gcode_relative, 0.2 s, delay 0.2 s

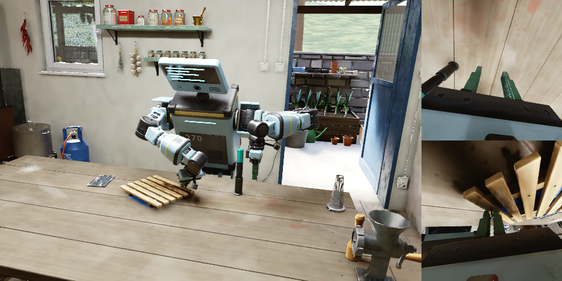R 387 -17 55, -45 -45 -77, 69 -72 2, 8. L 449 332 172, 0 0 -100, 100 0 0, 44. Base. Camera 1818 453 691, -94 -22 -26, -24 97 3

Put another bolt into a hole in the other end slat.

T1 G91 G1 X0.3 Y-0.1 Z-0.5 A0.0 B0.0 C0.0 S0.4
